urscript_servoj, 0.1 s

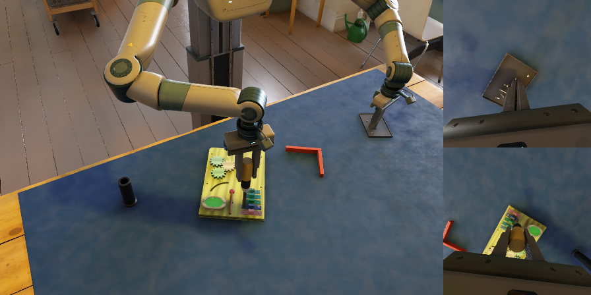R joints 60 43 -70 96 -112 91 61, 609 -274 934, 0 -1 -100, -20 -98 1, 34. L joints 34 52 -58 92 61 -79 -134, 505 397 776, -8 -2 -100, 22 -98 1, 2. Torso joints 848. Base. Camera 1206 -673 1736, -64 34 -69, 47 88 0
servoj([1.0390, 0.7519, -1.2244, 1.6822, -1.9550, 1.5852, 1.0649]) # right
rq_move(187) # right
servoj([0.5866, 0.9137, -1.0143, 1.6090, 1.0712, -1.3735, -2.3306]) # left
rq_move(251) # left
set_torso([0.848])
set_base([0.000, 0.000, 0.0000])

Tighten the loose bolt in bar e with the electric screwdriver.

servoj([1.0357, 0.7479, -1.2272, 1.6766, -1.9588, 1.5811, 1.0642]) # right
rq_move(254) # right
servoj([0.5876, 0.9130, -1.0143, 1.6081, 1.0715, -1.3744, -2.3310]) # left
rq_move(255) # left
set_base([0.000, 0.000, -0.0003])
